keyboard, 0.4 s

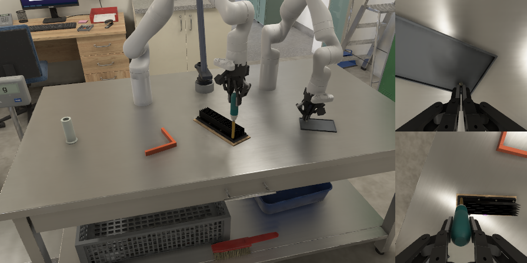R 126 576 1121, 0 100 -1, -65 1 76, 31. L 463 748 1275, -4 97 24, -98 0 -18, 2. Camera 778, -1 54 84, 100 2 0

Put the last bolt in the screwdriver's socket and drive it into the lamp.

R> x31 L> x2
